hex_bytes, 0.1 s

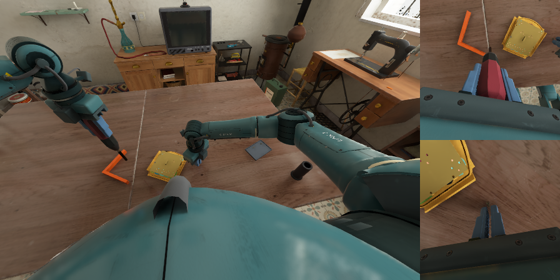R -55 560 326, -1 100 0, 58 0 82, 6. L -335 317 292, 0 100 0, 99 0 -15, 33. Base. Camera 583, 0 77 63, 100 0 0

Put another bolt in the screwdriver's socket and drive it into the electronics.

7FE7FD81D800800800ED5800800800800800800FFF800800800
